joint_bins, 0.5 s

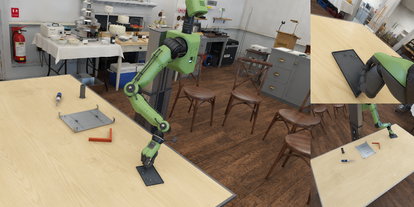R joints -19 43 91 -75 102, 298 -535 773, 1 -7 -100, 3 -100 7, 0, tips 17 39 106, 20 51 108, 7 44 65, -10 42 57. Torso joints 772. Base. Camera 959 -1515 1657, -52 75 -40, 77 62 15

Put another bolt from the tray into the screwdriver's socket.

128 128 128 128 128 0 128 128 128 128 128 128 128 128 128 128 128 128 128 128 128 128
